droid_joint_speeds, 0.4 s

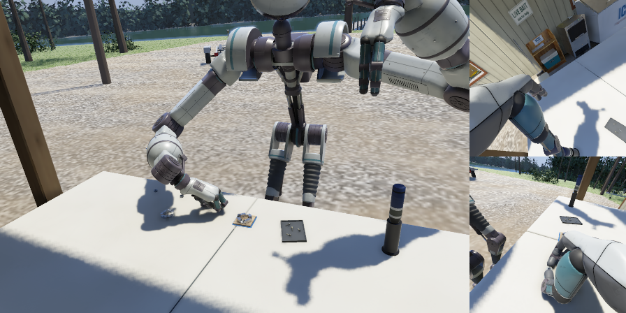R joints 55 44 -47 99 92 -82 -46, 532 -150 0, -37 0 -93, 0 100 0, 1, tips 24 43 132, 27 74 135, 9 54 85. L joints 81 64 -17 123 72 -107 39, 591 377 508, 0 0 -100, -100 0 0, 119, tips 21 14 152, 30 -130 154, 6 -130 154. Torso joints 470. Base. Camera 1448 436 675, -81 -43 -39, -43 90 -8

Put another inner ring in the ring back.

[-0.25, 0.25, 0.11, 0.56, -0.51, 0.57, -0.12, 1.00, -0.001, 0.003, 0.000, 0.002, -0.007, -0.003, 0.000, 0.001, -0.004, 0.00, 0.00, 0.00, 0.00, 0.00, 0.00, 0.00, 0.00, 0.000, 0.000, 0.000, 0.000, 0.000, 0.000, 0.000, 0.000, 0.000, 0.000, 0.000, 0.000, 0.000]
